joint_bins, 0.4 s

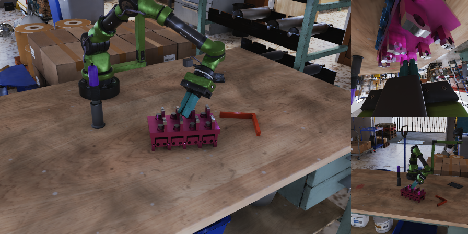R joints -10 48 26 76 -91 100 -86, 504 84 115, 17 -64 -75, 96 28 -2, 6. Camera 1270 -463 631, -72 49 -49, 55 84 2

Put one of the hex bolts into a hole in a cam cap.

128 129 128 128 128 127 129 0
